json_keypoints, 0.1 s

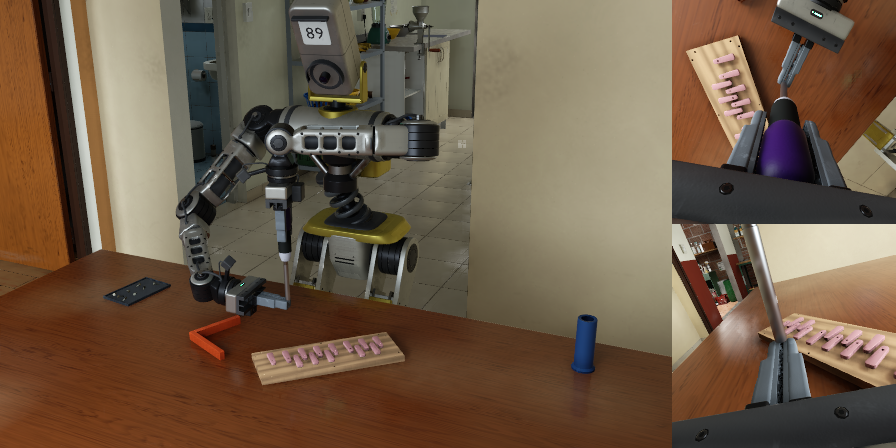R 450 60 87, -8 99 -6, 100 8 0, 2. L 450 69 257, 0 0 -100, -97 -26 0, 34. Base. Camera 1817 891 829, -84 -43 -33, -45 89 -2
{"right": {"points": [460.3, -59.3, 94.2, 439.6, 59.2, 86.9, 461.3, 61.0, 86.8]}, "left": {"points": [450.1, 69.4, 376.8, 423.9, 61.9, 256.9, 476.3, 76.0, 256.8]}, "base": [0.0, 0.0, 0.000]}

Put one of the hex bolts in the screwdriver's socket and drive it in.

{"right": {"points": [460.4, -58.8, 95.8, 438.7, 59.6, 89.7, 461.7, 61.6, 89.6]}, "left": {"points": [450.2, 69.6, 374.8, 428.8, 63.3, 254.9, 471.3, 74.7, 254.8]}, "base": [-0.2, 0.0, 0.000]}
